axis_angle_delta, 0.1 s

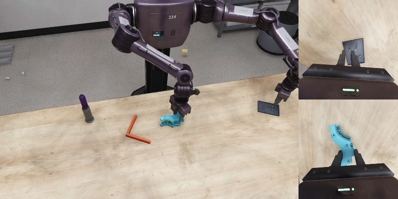R 489 36 70, -1 0 -100, 89 45 -1, 37. L 437 593 51, -2 -3 -100, 79 -61 0, 16. Base. Camera 1183 -183 1108, -62 6 -79, 10 99 0

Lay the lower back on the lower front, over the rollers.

right position: 0.0 0.0 -0.4; gripper: 2.8
left position: 0.0 0.0 0.0
base: 0.0 0.0 0.0
